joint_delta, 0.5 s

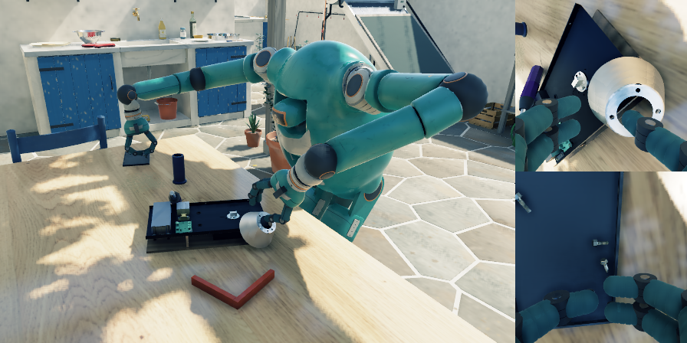R joints 58 71 -35 76 82 -94 -152, 497 -445 23, -14 8 -99, -96 24 16, 4, tips 0 -11 129, 12 10 130, -12 10 130. L joints 45 103 -47 119 -44 38 111, 411 273 106, 18 -66 -73, -24 69 -68, 36, tips 0 27 145, 12 -26 147, -12 -26 147. Torso joints 423. Base. Camera 892 1031 590, -48 -78 -39, -86 52 1

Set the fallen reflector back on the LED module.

R500500500500500500500501t500500500i500499500m500499500 L506486495501475497520499t500500500i500500500m500500500 B500500500
